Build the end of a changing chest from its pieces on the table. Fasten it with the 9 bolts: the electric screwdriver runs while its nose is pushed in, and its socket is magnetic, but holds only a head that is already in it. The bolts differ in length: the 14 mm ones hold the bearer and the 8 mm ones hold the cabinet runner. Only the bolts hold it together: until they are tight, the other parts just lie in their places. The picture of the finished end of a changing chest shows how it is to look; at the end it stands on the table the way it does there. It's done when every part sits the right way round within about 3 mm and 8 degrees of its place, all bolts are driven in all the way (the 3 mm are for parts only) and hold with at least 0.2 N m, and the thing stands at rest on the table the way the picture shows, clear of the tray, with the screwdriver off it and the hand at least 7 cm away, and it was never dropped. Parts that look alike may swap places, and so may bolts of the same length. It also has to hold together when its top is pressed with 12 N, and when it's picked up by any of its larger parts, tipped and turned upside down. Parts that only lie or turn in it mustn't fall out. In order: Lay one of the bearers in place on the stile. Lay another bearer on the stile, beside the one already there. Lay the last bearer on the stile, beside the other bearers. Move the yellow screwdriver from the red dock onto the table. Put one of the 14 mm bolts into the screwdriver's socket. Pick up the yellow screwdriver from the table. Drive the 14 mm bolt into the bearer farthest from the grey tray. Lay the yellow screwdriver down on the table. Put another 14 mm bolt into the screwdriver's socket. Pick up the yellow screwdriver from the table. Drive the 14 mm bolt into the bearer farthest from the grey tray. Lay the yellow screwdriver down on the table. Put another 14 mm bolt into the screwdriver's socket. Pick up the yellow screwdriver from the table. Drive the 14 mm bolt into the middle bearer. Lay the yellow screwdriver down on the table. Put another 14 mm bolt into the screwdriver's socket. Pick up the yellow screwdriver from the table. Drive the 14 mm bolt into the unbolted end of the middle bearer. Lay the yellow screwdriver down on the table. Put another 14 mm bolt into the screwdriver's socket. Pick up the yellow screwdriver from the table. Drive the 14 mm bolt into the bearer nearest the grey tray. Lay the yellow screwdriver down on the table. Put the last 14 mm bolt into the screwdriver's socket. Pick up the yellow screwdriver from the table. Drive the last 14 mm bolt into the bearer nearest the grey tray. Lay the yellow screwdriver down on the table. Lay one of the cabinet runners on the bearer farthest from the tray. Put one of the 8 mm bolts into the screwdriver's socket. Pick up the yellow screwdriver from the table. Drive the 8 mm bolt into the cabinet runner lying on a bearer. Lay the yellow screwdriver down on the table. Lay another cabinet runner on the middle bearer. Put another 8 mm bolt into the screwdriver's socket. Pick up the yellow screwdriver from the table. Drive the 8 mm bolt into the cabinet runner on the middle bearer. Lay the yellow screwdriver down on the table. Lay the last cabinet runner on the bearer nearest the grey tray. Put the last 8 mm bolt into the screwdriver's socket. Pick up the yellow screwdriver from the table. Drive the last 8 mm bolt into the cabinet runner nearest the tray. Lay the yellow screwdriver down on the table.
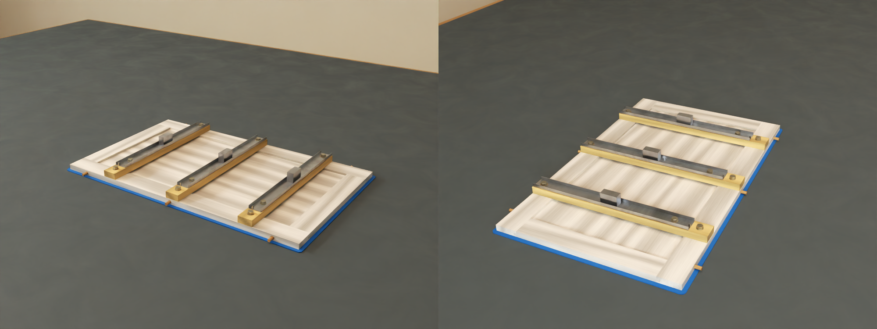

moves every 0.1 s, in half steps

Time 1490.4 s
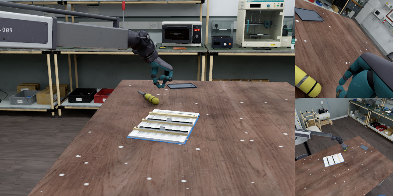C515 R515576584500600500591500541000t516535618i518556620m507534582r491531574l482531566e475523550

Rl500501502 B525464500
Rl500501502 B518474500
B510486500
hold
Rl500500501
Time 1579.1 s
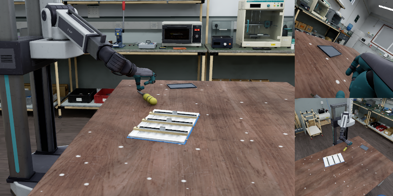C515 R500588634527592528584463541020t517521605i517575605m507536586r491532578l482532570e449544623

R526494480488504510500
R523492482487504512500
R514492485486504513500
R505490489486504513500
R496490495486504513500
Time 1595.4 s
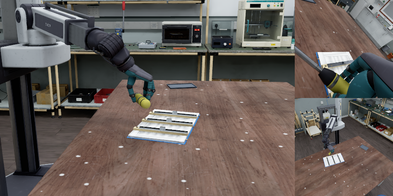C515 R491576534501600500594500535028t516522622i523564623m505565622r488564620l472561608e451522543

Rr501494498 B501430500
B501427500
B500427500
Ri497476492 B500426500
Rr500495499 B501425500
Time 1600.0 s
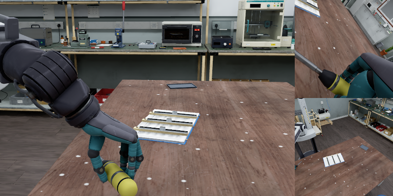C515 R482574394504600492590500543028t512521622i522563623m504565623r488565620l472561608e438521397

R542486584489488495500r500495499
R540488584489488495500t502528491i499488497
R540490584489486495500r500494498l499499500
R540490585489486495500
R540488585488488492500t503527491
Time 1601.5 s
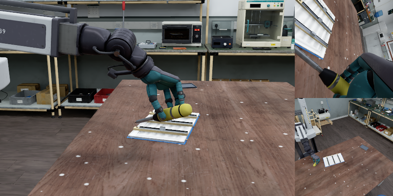C515 R513566463530590468570502571028t515521622i521564623m504565622r487565620l473561608e456516458

R531484590492488489500
R529484589494488490500r500496499
R527486583493488492500t503527491
R527486583493488492500
R526486585494486490500
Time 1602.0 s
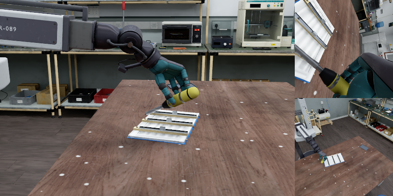C515 R520562484539585465563503577028t515521622i521564623m504565622r487564620l473561608e460514477

R525484587494488490500
R523486586494488490500
R523486586494488490500
R522486585494488490500
R521486587496488491500
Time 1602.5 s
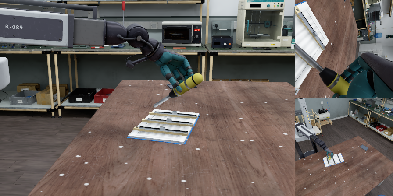C515 R527558510551578464554503584028t516521622i521564623m504565622r487564620l473561608e464514496

R519488586496488491500
R517492585495488488500
R516496587495488488500
R515506584496488491500
R515514582496488491500
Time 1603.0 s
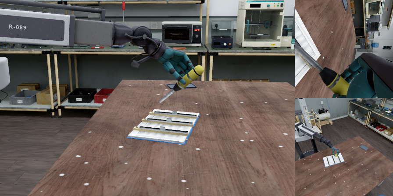C515 R532558534562571466545503589028t516521622i522564623m504565622r487564620l473561608e468516514

R511516562497490492500
R507512539498494495500t501527491
R503506520
hold
hold
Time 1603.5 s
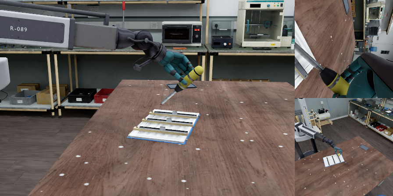C515 R534561542565568467542503591028t516521622i522564623m504565622r487564620l473561608e469519522

hold
hold
hold
hold
Rr501496499
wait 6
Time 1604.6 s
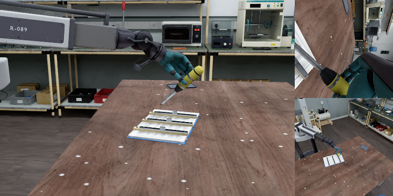C515 R534561542565568468542503591028t516521622i522564623m504565622r488564620l473561608e469519522

hold
hold
hold
hold
hold
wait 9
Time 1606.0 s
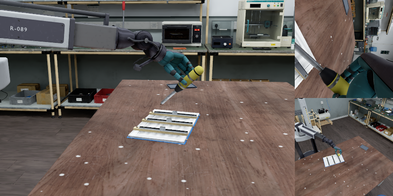C515 R534561542565568468542503591028t516521622i522564623m504565622r488564620l473561608e469519522

Rt500527491
hold
hold
hold
hold
Rt501527491
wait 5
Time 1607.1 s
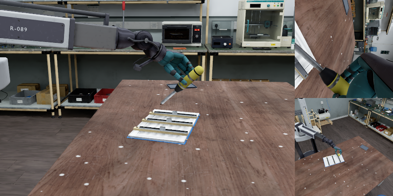C515 R534561542565568468542503591028t516521622i522564623m504565622r488564620l473561608e469519522

hold
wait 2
R499498497
R496504498499498497500
R494510499497498496500
R490516502498500495500
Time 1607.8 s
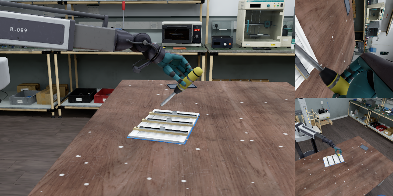C515 R533562542567567467541503591028t516521622i522564623m504565622r488564620l473561608e468521522

R488520501496500494500
R488520501496498494500
R491514500498498495500
R496506500
R498502499498500499500
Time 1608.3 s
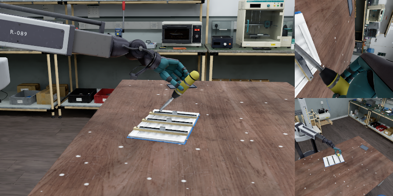C515 R531566543570563467541503591028t516521622i522564623m504565622r488564620l473561608e464526522

hold
hold
hold
hold
hold
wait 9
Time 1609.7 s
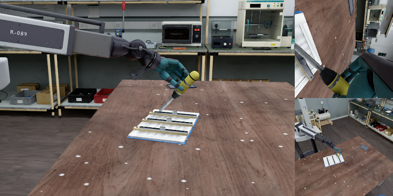C515 R531566543570563466541504591028t516521622i522564623m504565622r488564620l473561608e464526523

hold
hold
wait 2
R497500501
R495502504
R496502503
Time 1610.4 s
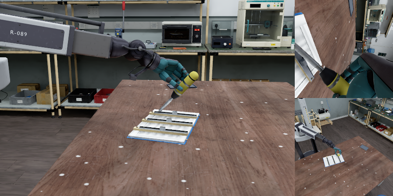C515 R530567543570563466541504591028t516521622i522564623m504565622r488564620l473561608e464527523

R499500502
R500500500
R500500500
R502500501
R502500501
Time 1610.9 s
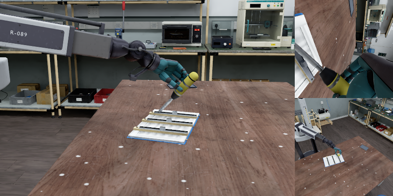C515 R530568544570563466541504591028t516521622i522564623m504565622r488564620l473561608e464527524

hold
hold
R499498497
R500500496
hold
hold
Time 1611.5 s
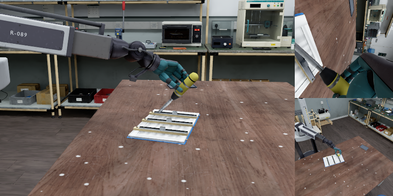C515 R530568544570563466541504591028t516521622i522564623m504565622r488564620l473561608e464528523

R500498500
hold
hold
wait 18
Rm499497499
R496496498500502496500
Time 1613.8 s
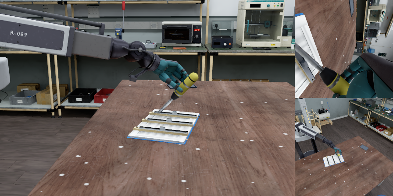C515 R530568544570563466541504591028t516521622i522564623m504565622r488564620l473561608e464528524

R489492499498502490500
R486490502495500488500
R484488505494500486500
R483488507493500483500
R480488508491500482500
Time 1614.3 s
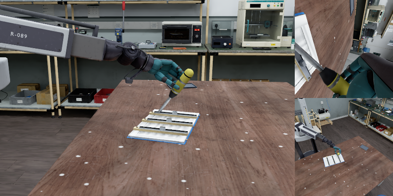C515 R527566545576554464542502591028t516521622i522564623m503565622r488564620l473561608e457530526

R478488509489500481500
R476486508489500478500m501497499
R472486511489500477500
R472488511489500477500
R473490513488500476500
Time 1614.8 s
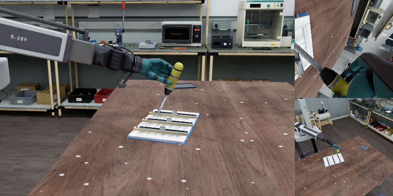C515 R520562548585533459542503591028t516521622i522564623m504565622r488564620l473561608e446534529

R474492511488500476500
R473494513488500476500
R474494511489500478500
R474494511489500478500r500495499
R478496509490500479500
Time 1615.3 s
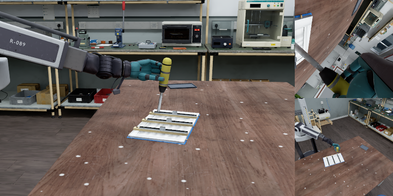C515 R513560551590510457543504590028t516521622i522564623m504565622r488564620l473561608e437541533

R479500510491500482500
R483500507492500485500
R486500506493500487500r501495498
R488498505495500488500
R492500503496500494500
